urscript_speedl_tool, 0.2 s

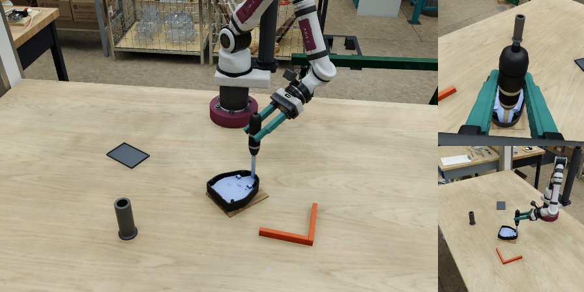R 86 605 867, -75 46 -47, -53 0 85, 31. Camera 795, 0 60 80, 100 0 0

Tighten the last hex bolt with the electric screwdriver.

speedl(in_tool([-0.002, -0.001, 0.000, 0.00, 0.00, 0.00]), a=5)
rq_move(255)
